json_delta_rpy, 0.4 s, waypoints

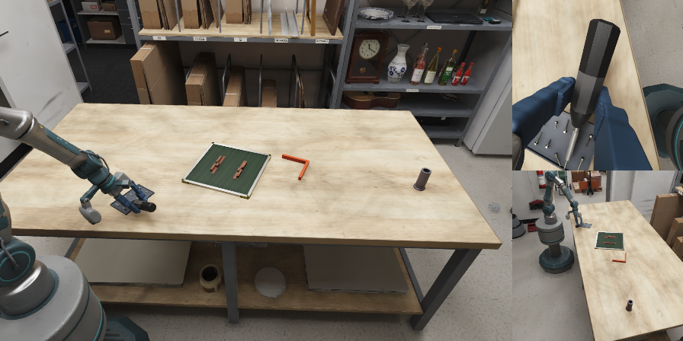R 355 -246 47, 6 -45 -89, -86 42 -28, 33. Base. Camera -473 -708 926, 77 2 -63, 3 -100 1

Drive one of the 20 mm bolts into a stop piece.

{"arm": {"position": {"x": 2.6, "y": 2.2, "z": 0.0}, "rotation": {"roll": 1.1, "pitch": 4.1, "yaw": -0.9}, "grip": 0.01}}
